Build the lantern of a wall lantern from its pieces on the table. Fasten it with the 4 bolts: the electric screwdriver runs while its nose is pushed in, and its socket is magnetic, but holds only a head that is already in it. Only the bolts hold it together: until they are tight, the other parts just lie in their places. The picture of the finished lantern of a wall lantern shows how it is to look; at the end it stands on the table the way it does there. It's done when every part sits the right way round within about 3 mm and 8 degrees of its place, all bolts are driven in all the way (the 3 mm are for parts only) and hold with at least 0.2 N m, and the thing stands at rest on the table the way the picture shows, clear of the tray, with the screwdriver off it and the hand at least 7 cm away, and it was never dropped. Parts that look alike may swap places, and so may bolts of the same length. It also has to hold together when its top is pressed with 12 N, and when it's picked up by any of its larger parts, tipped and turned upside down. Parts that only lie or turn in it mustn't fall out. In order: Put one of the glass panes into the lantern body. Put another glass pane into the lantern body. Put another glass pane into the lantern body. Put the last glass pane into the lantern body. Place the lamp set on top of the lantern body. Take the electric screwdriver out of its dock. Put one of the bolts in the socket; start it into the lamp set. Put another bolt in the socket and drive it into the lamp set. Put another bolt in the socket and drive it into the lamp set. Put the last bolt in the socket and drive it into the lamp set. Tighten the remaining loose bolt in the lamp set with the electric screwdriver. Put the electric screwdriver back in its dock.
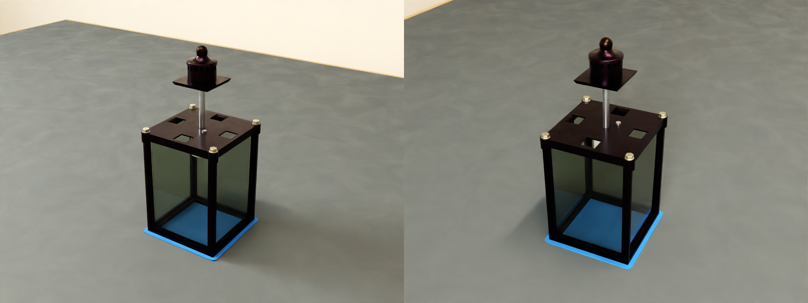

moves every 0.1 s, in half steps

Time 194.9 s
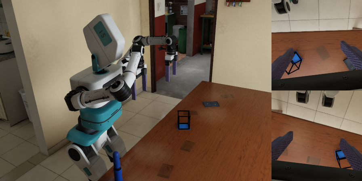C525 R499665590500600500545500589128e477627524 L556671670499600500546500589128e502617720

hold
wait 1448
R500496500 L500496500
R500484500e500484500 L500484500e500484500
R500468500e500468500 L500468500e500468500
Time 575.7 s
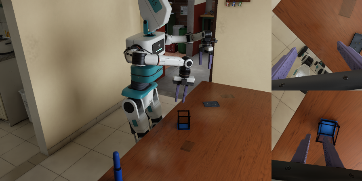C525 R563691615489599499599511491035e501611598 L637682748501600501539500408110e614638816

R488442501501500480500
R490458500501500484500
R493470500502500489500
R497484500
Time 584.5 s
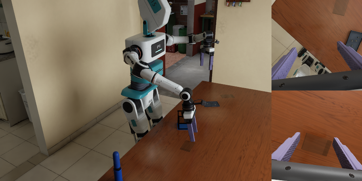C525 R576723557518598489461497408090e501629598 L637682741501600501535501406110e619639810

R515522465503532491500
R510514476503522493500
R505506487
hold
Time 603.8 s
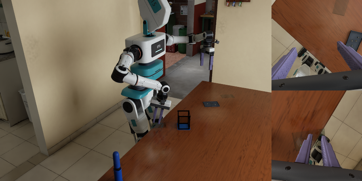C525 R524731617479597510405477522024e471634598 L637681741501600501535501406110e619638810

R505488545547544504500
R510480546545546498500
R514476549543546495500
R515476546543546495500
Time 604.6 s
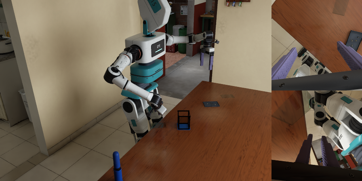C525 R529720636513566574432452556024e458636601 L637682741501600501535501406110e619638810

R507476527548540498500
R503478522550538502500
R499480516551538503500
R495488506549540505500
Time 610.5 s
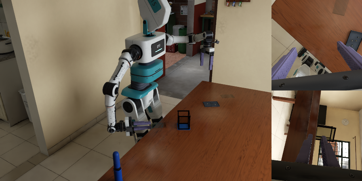C525 R516738622600499503499400500024e453664613 L637682741501600501535501406110e619638810

R516502501
R514500502
R508500501
hold
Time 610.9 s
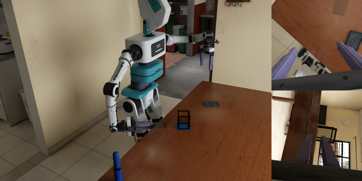C525 R519738622600499503499400500024e454664613 L637682741501600501535501406110e619638810

hold
R500500500500500500476
hold
hold
hold
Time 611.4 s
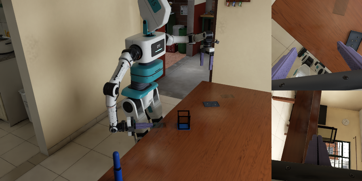C525 R519738622600499503499400500000e454664613 L637682741501600501535501406110e619638810

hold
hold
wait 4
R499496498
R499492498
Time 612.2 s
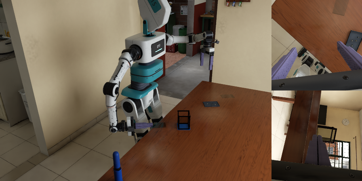C525 R519738622600499503499400500000e454664613 L637682741501600501535501406110e619638810

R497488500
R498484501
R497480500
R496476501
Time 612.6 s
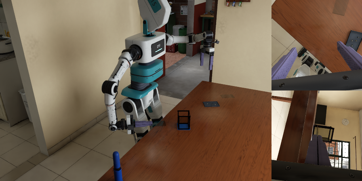C525 R518734622600499503500400500000e452661611 L637682741501600501535501406110e619638810

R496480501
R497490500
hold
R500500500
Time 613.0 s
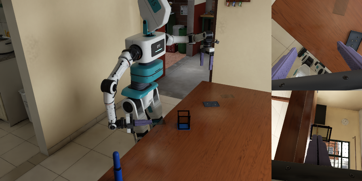C525 R518732622600499503499400500001e451658611 L637682741501600501535501406110e619638810

hold
hold
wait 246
R501496502499498498500
R509484506493492493500
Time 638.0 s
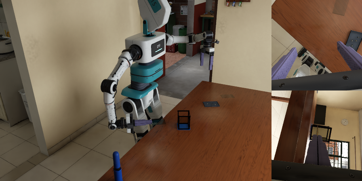C525 R518732622600499503499400500000e451658611 L637682741501600501535501406110e619638810

R518468509485484486500
R527452511479476480500
R534442513471472476500
R539438517463468475500
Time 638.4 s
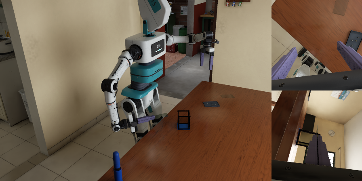C525 R523722625597487521484402514000e453656609 L637682741501600501535501406110e619638810

R538438520457466474500
R534442518455468473500
R531448517453468474500
R530452515451468475500
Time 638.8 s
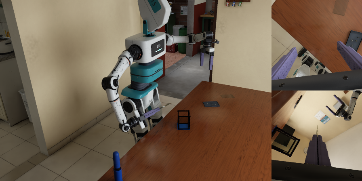C525 R531709629585481550459417539000e454650606 L637682741501600501535501406110e619638810

R529458514451470475500
R527464511451470475500e514474485
R524468510454468476500
R523470508455468473500
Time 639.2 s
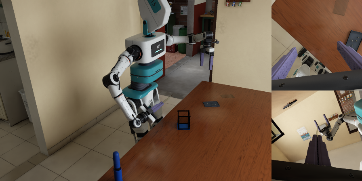C525 R537701632567490574435445552000e457645603 L637682741501600501535501406110e619639810

R521474505456468472500
R521476502458466471500
R521478502460464467500
R521478502462464466500
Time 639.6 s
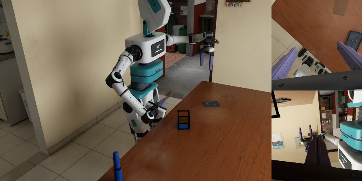C525 R541696633544504590413480544000e463643601 L637682741501600501535501406110e619639810

R520480501464464466500
R520482498464464466500
R520484498466464465500
R521486495468462464500
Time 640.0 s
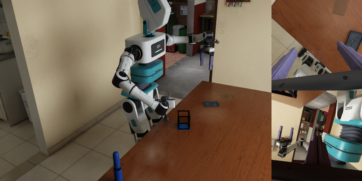C525 R546692632521521595403514519000e472643599 L637682741501600501535501406110e619639810

R521488492468462464500
R523488491469462463500
R525488490469460463500e550480495
R525490487468460464500
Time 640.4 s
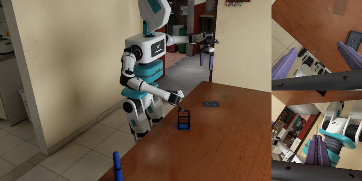C525 R551690630502541591411542483000e483640597 L637682741501600501535501406110e619639810

R526492484468462464500
R527492483468462464500
R529492482466462465500
R532492480464462466500
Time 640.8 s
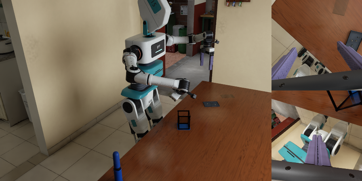C525 R557688626491564576435554447000e492635597 L637682741501600501535501406110e619639810

R534492479463462467500
R536492475459464470500
R537492472456468472500
R538492474455470473500
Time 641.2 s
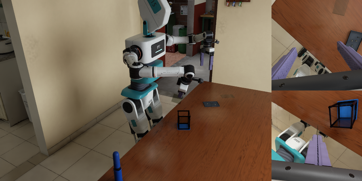C525 R565687621491586550466544417000e496629597 L637682741501600501535501406110e619639810

R538492474456472475500
R534492476459476480500
R528498481468482486500e506478501
R516510489479490490500 Le498496501
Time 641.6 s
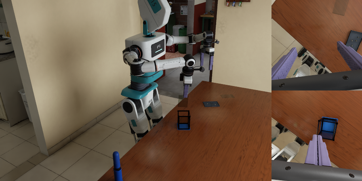C525 R573685615499598520489520403000e498624598 L637682741501600501535501406110e619638810

R505518494489496495500
R500514497
hold
R498500501500500500500
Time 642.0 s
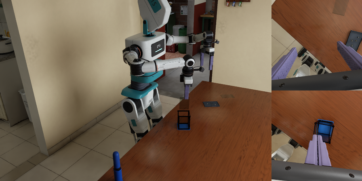C525 R573687614501599516491516402000e498625598 L637682741501600501535501406110e619639810

hold
hold
hold
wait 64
R500508500
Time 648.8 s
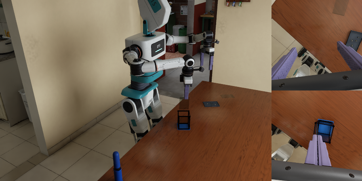C525 R573688614501599516491516402000e498625598 L637682741501600501535501406110e619639810

R498520501502500499500
R497530500503500498500
R498536497504500499500
R499542496506500498500
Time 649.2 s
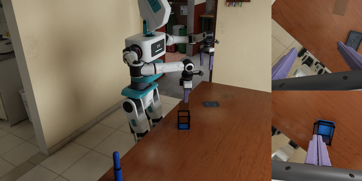C525 R573695614501598518491518402000e497628597 L637682741501600501535501406110e619639810

R499554496507500500500e497516500
R500560493509500499500
R501562492509500499500
R501556492509500499500
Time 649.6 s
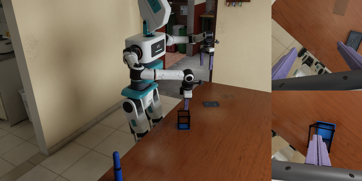C525 R573708613502597525491525404000e497633597 L637682741501600501535501406110e619639810

R500544497506500498500
R501532504
R499526508500500500500
R500520507
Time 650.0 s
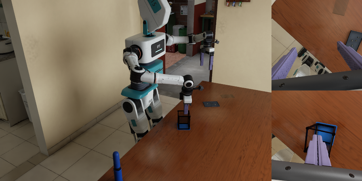C525 R573715614502596527491527404000e497636598 L637682741501600501535501406110e619639810

R500514503
R500508503
R500504507
R500504507
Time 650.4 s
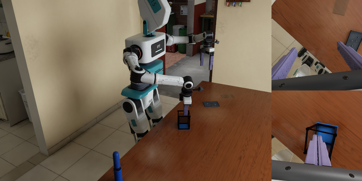C525 R573717615502596527491527404000e497637598 L637682741501600501535501406110e619639810

R501504504
R500504503
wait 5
R500502500502500499514
R500502500502500499507
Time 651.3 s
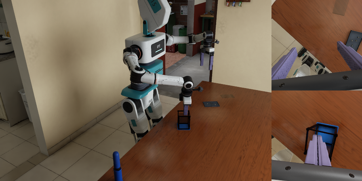C525 R573717615502596527491527404000e497637598 L637682741501600501535501406110e619639810

hold
hold
hold
hold
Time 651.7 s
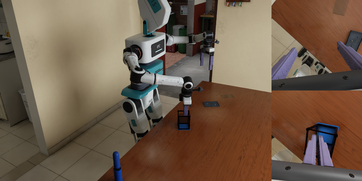C525 R573717615503596527492527404005e497638598 L637682741501600501535501406110e619639810

hold
hold
R500498500506500501509
R499492498516500499500
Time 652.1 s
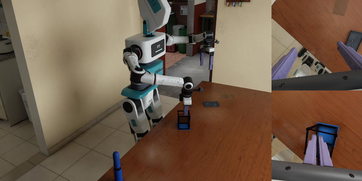C525 R573717615503595530492531405005e497638598 L637682741501600501535501406110e619639810

R500490500523500498519
R498494501525500497500
R500496507519500496524
R500496507509500499500
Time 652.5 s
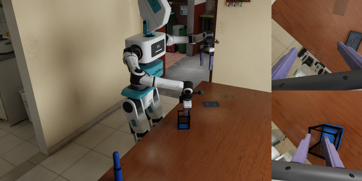C525 R573715616505589545492545411034e497640598 L637682741501600501535501406110e619639810

R501496509
R502494510
R502496513
R502498520
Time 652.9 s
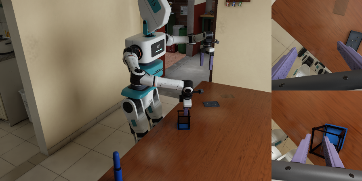C525 R573714618504589545492545411034e497640598 L637682741501600501535501406110e619639810

R503500525
R503500525
R500498522
R501498516
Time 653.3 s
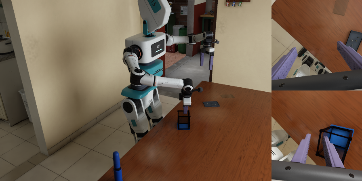C525 R573714624504589545492545411034e497640598 L637682741501600501535501406110e619639810

R502500510
R501500509
R500500507
hold
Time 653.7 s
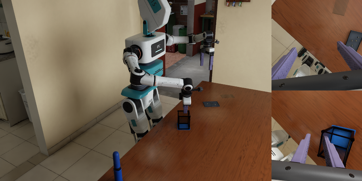C525 R574714624504589544492545411035e497640598 L637682741501600501535501406110e619639810

hold
R500498500
R499498496
R501500494
R500502493
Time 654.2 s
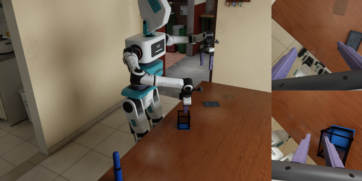C525 R574714624504589545492545411034e497640598 L637682741501600501535501406110e619639810

R500502493
R498500494
hold
hold
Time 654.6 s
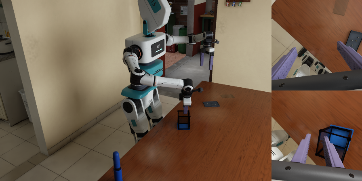C525 R574714623504589545492545411034e497640598 L637682741501600501535501406110e619639810

hold
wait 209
R500496497 L505506497500496500480
R500488490498500501500 L514516488497488500500e502492499
R499476484493500500500 L527528479496478501500
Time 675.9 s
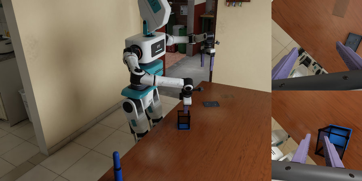C525 R574712621504590544492544411034e497639598 L640684740501600500541500409094e619638810

R497464485484500501500 L538536471494468502500
R494452487475500503540 L547546462491460501500e507514478
R487444485468500503540 L555554457490454502500
R471440479468500503540 L558560454490450502500
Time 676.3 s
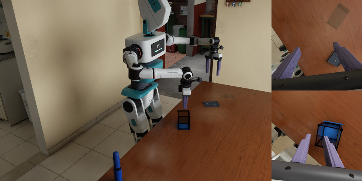C525 R571701618503597525492525404034e495632597 L650695731499600494567496426090e621641804

R450444474473500504540 L560564453490450502500
R436448471479500505540 L562562449490450502500
R431450470482500503540 L561562448489448505500
R436454471485500503528 L561564448489448505500
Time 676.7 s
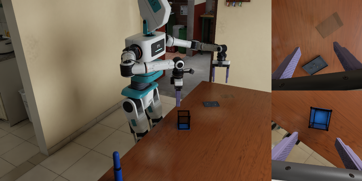C525 R557690611502600508491509401110e483626596 L664709721498599486590496458090e623648794

R448462478486500505500 L561562448489450505500
R459470483488500504500 L557558453489454505500
R469476487492500503500 L551552462492460506500
R480484492496500501500 L543540470493466505500
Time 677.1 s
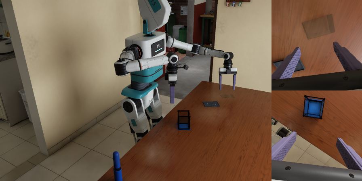C525 R549683608500600500491500400110e475624597 L675721711498598479599499489090e623653781

R491494497 L533530474495474503500
L523520484496484501500
hold
hold
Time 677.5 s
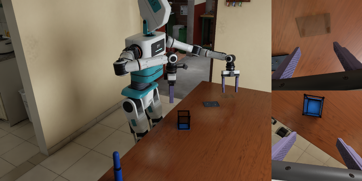C525 R548683607500600500491500400110e474623597 L679725709499597477600500499090e623655774

L500500500500500500500
R500500500
hold
hold
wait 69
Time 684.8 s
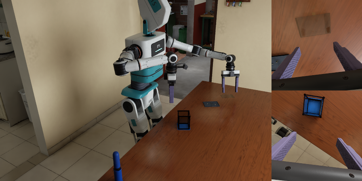C525 R548683607500600500491500400110e474623597 L679725709499597477600501499090e623655774

L500508500494500499462
L499524498483500500500
L498536497477500502500e491524536
Re501494502 L498538497476500500500
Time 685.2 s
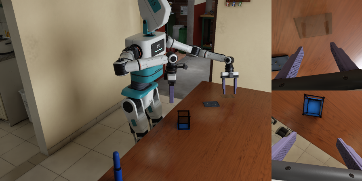C525 R548683607500600500491500400110e474624597 L679729708499594467600501499063e622658779

L498534497480500499500
L502526499487500499500
L504520499
L500520500498500501500
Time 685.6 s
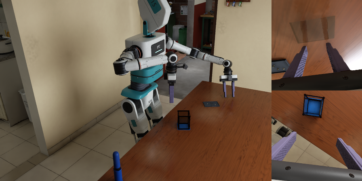C525 R548683607500600500491500400110e474623597 L679736708499591458600500499052e620663782

L500516503
L502510510
L504506519500494500500
L503506532500484500500
